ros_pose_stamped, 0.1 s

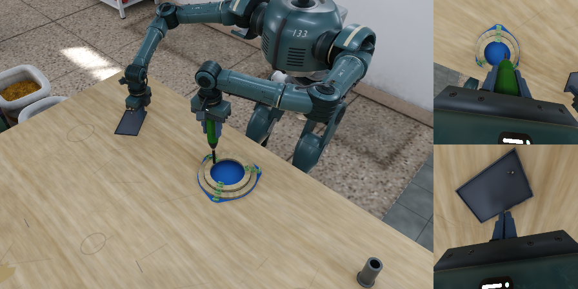R 491 -396 805, 3 -8 -100, -94 -33 0, 2. L 495 28 993, 0 0 -100, 26 -96 0, 33. Base. Camera 1043 619 1759, -48 -51 -72, -70 71 -3
right_pose: {position: {x: 0.4908, y: -0.3959, z: 0.8047}, orientation: {x: 0.816, y: -0.576, z: 0.038, w: 0.025}}
right_gripper: {position: 0.0017}
left_pose: {position: {x: 0.4949, y: 0.0281, z: 0.9930}, orientation: {x: -0.991, y: -0.132, z: 0.001, w: 0.001}}
left_gripper: {position: 0.0334}
base: {forward: 0.0000, left: 0.0000, turn_left: 0.000}

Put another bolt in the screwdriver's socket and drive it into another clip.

right_pose: {position: {x: 0.4885, y: -0.3799, z: 0.8087}, orientation: {x: 0.914, y: -0.402, z: 0.051, w: 0.021}}
right_gripper: {position: 0.0000}
left_pose: {position: {x: 0.4870, y: 0.0096, z: 0.9950}, orientation: {x: -0.991, y: -0.133, z: 0.001, w: 0.000}}
left_gripper: {position: 0.0000}
